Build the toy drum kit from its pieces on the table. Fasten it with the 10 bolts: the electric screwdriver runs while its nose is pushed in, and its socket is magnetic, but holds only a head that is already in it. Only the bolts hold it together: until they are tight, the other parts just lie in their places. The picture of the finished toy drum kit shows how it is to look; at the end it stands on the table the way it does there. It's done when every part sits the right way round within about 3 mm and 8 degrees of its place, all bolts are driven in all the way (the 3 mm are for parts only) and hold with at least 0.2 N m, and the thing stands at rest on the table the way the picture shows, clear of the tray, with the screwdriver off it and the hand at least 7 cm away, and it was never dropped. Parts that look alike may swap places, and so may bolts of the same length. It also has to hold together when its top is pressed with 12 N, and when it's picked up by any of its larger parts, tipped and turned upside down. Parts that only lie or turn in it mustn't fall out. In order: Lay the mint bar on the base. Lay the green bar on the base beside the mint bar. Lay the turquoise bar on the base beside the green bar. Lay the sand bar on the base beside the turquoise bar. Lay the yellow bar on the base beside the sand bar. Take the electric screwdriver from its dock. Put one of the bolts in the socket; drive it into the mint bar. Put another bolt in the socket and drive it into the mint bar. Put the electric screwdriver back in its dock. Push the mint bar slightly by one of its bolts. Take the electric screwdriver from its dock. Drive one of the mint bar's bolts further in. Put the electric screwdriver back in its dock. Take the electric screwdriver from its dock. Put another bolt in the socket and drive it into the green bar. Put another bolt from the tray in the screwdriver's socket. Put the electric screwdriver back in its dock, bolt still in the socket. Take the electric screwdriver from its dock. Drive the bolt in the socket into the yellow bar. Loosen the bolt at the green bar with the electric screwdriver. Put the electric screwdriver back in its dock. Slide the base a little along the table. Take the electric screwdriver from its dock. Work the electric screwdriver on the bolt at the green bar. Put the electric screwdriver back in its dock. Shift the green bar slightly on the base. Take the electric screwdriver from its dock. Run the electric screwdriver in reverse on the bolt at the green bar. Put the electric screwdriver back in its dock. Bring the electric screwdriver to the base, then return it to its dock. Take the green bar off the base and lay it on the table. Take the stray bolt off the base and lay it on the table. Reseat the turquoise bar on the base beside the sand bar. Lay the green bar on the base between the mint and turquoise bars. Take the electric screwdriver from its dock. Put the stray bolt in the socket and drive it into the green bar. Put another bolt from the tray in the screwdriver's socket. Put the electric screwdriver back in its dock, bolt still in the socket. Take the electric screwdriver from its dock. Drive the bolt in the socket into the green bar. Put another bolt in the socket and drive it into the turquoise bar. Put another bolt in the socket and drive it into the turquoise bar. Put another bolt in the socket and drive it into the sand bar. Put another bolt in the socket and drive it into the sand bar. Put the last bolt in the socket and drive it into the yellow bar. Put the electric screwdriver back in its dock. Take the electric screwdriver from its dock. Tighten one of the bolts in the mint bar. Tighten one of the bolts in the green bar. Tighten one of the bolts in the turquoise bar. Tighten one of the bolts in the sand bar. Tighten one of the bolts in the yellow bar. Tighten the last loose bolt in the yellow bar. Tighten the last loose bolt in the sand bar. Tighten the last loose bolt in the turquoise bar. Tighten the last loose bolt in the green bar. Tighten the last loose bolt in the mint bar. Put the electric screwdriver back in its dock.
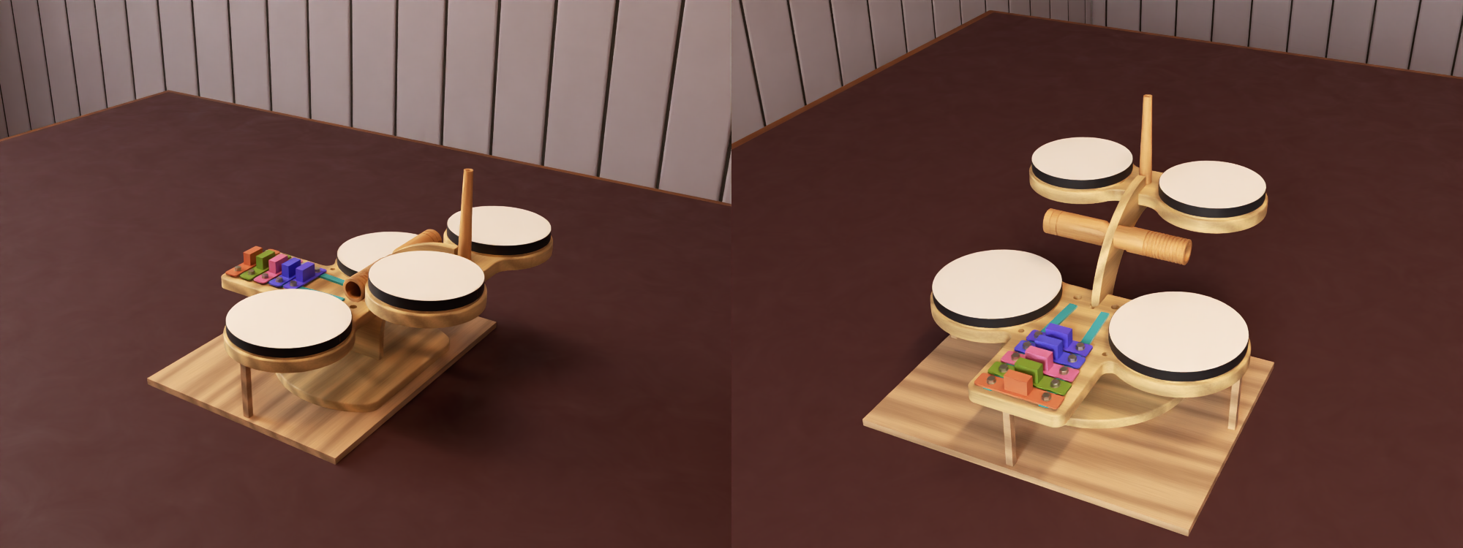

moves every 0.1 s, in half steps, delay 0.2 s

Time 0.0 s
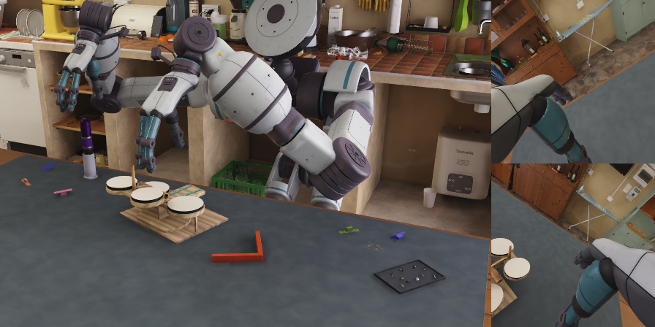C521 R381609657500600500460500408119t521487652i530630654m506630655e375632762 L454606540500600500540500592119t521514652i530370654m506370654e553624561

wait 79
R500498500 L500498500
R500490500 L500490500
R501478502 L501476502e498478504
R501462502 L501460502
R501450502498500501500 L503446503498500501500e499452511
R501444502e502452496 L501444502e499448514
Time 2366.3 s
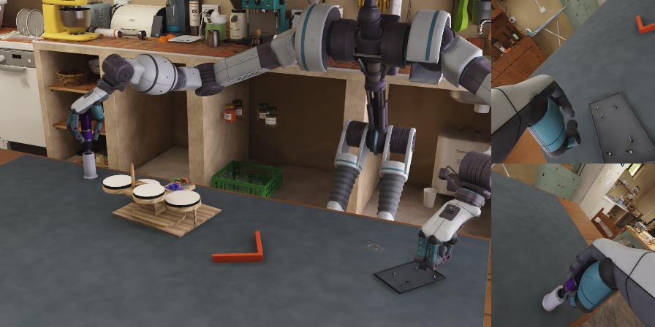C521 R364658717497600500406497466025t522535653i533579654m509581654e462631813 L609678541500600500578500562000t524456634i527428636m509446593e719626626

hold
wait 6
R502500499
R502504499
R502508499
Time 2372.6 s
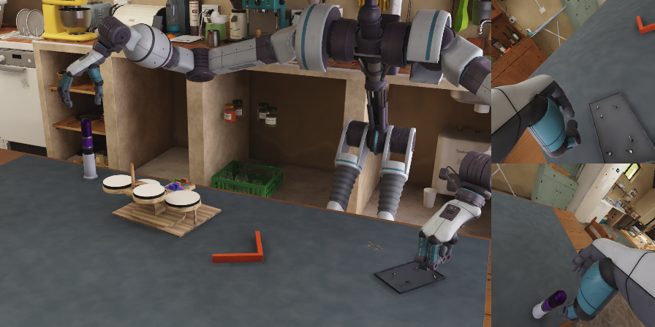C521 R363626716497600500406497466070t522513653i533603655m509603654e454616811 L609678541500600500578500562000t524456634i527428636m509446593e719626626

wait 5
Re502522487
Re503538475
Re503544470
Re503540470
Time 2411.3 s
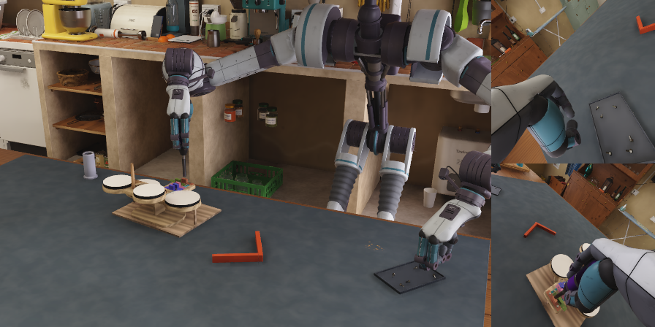C521 R451644664506600502495502400025t522536653i533580654m508582654e453628795 L609678541500600500578500563000t524456634i527428636m509446593e719626626

R476502477498478478500
R485502483499484484500
R492498491
hold
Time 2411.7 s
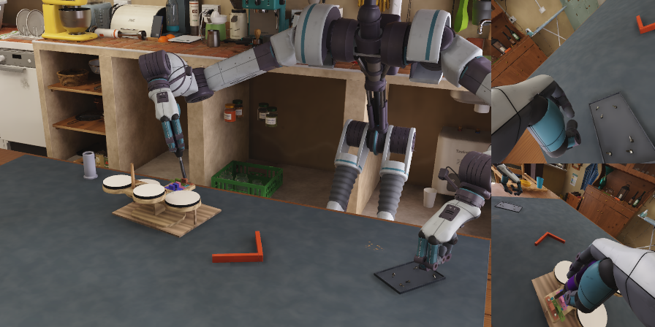C521 R446644660521598503511501401025t522536653i533580654m508582654e452631786 L609678540500600500578500562000t524456634i527428636m509446593e719626626

hold
hold
hold
hold
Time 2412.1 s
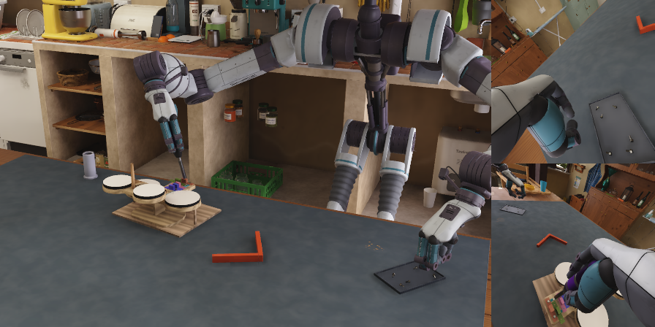C521 R446644659521598503511501401025t522536653i533580654m508582654e452631785 L609678541500600500578500562000t524456634i527428636m509446593e719626626

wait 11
R501500502m500487495
R501506502
R501510502
R501512502
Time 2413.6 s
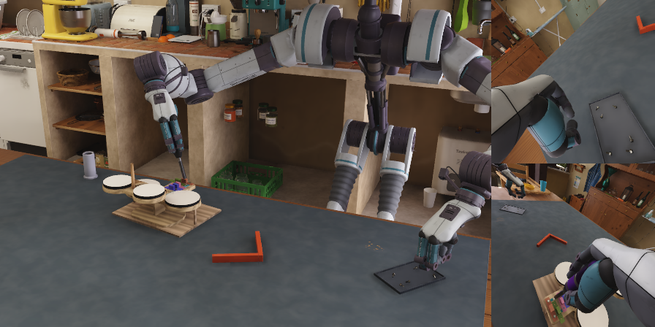C521 R446645659521598504511501401025t522536653i533580654m509582654e452631786 L609678541500600500578500562000t524456634i527428636m509446593e719626626

R503508501
R503504498
R502500499
hold
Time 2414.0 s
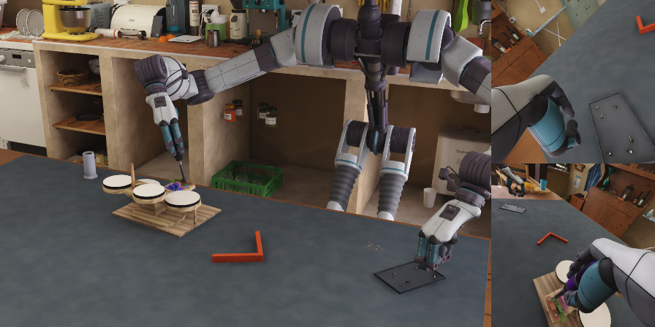C521 R447647659521598503511501401025t522536653i533580654m509582654e452632786 L609678541500600500578500562000t524456634i527428636m509446593e719626626

Rm500488495
hold
hold
hold
hold
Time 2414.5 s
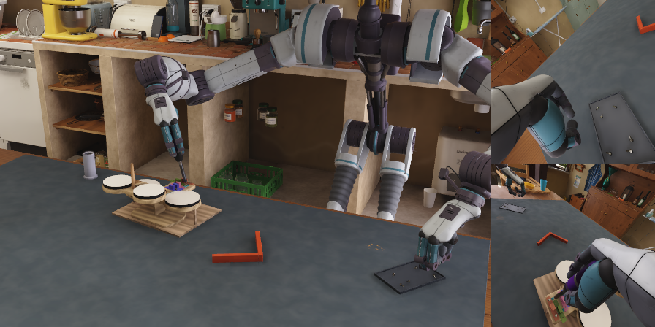C521 R447647659521598503511501401025t522536653i534580654m509582654e452632786 L609678541500600500578500562000t524456634i527428636m509446593e719626626

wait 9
R500500500
hold
R502500499
R502500499
hold
R501500502
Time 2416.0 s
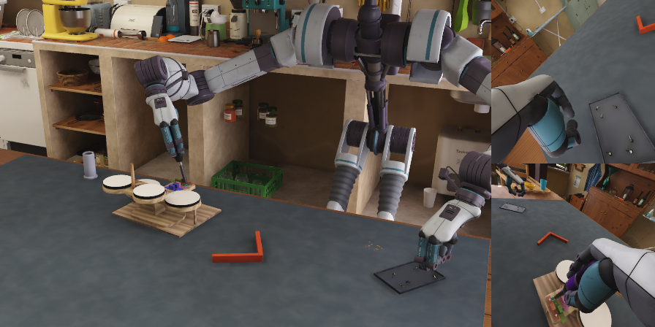C521 R447648659521598503511501401025t522536653i534580654m509582654e453633786 L609678541500600500578500562000t524456634i527428636m509446593e719626626

R501500502
R500500500500502500500
R500500500502512499500
R502500499504520500500m500487495
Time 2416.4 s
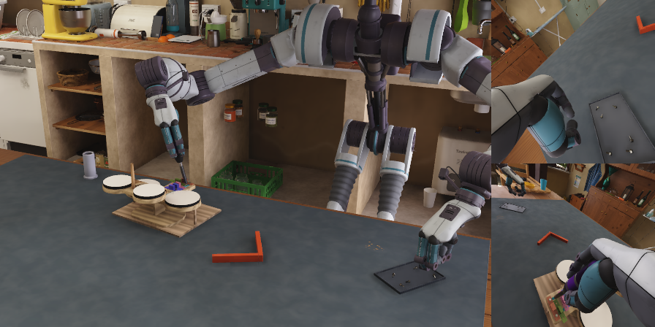C521 R447648659521598503511501401025t522536653i534580654m509582654e453633787 L609678541500600500578500562000t524456634i527428636m509446593e719626626

R503500501506524501500
R501498502506524501500t503527490
R501498502504524500500
R500500500504524500500
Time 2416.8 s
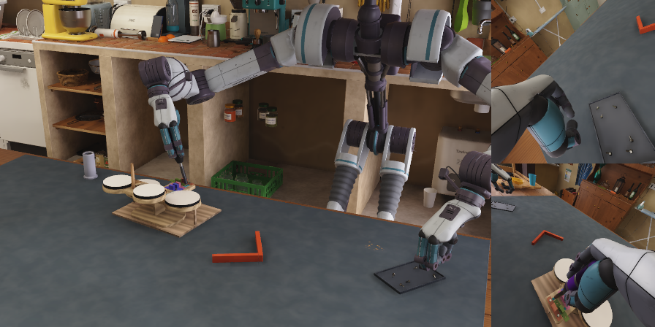C521 R447648659522598503497504400025t522536653i534580654m509582654e453631789 L609678541500600500578500562000t524456634i527428636m509446593e719626626

R500500500506524501500t503528490
R500500500506524501500i497487496
R500500500506524501500t503529490
R500500500504524500500
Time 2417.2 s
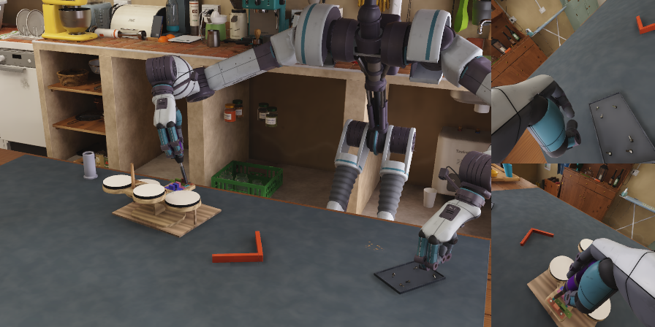C521 R447649659522597503480508402025t522536653i534580654m509582654e452630790 L609678541500600500578500563000t524456634i527428636m509446593e719626626

R499500498504524500500
R501500497506524501500
R503500498506524501500
R503498501506522501500
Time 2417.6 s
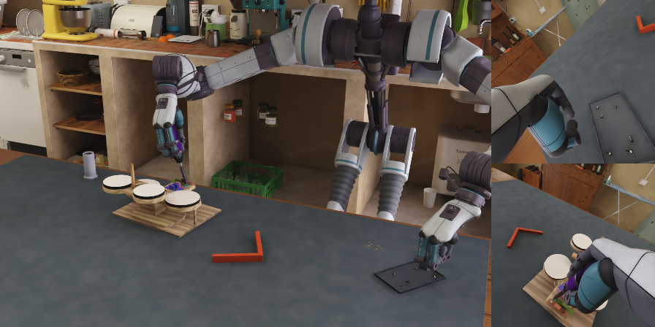C521 R447649659523597503463511408025t522536653i533580654m509582654e452629790 L609678541500600500578500562000t524456634i527428636m509446593e719626626

R503498501506522501500
R503500501504524500500
R501500502504524500500
R500500500507524500500
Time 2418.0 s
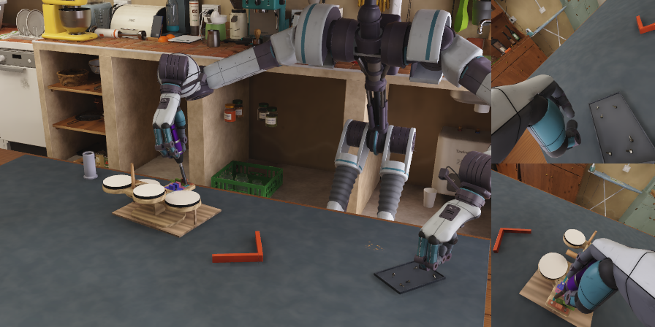C521 R447649659523597502448515416025t522536653i533580654m509582654e451629789 L609678541500600500578500563000t524456634i527428636m509446593e719626626

R500500500507524500500
R501500497504524500500
R502500499504524500500
R500500500507522500500
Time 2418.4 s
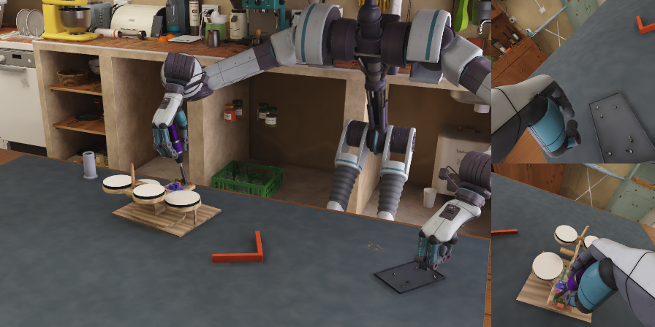C521 R447649659524597502434518427025t522536653i533580654m509582654e451630786 L609678540500600500578500563000t524456634i527428636m509446593e719626626

R500500500507522500500
R502500499506524501500
R502500499506524501500
R502500499506524499500
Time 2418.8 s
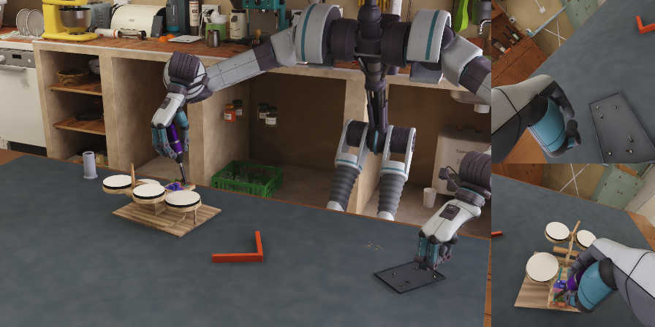C521 R447649659524597502422520440025t522536653i533580654m509582654e451631782 L609678541500600500578500563000t524456634i527428636m509446593e719626626

R500498500506524499500
R500500500506520501500
R502500499503510501500
hold
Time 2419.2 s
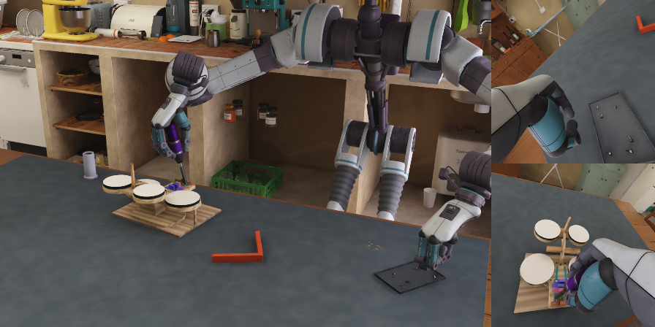C521 R447649659524597501412522457025t522536653i533580654m509582654e451633777 L609678540500600500578500563000t524456634i527428636m509446593e719626626

hold
hold
hold
Rt502529490
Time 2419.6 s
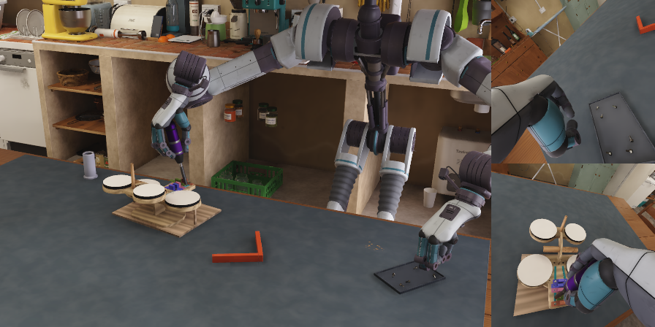C521 R447649659524597501412522458025t522536653i533581654m509582654e451633777 L609678541500600500578500562000t524456634i527428636m509446593e719626626

hold
hold
hold
hold
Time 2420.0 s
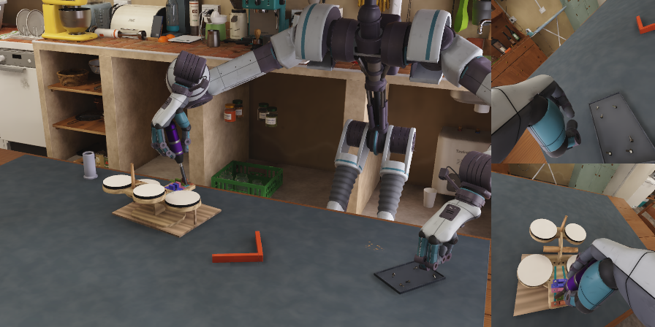C521 R447649659524597501412522458025t522536653i533580654m509582654e451633777 L609678541500600500578500562000t524456634i527428636m509446593e719626626

hold
hold
hold
hold
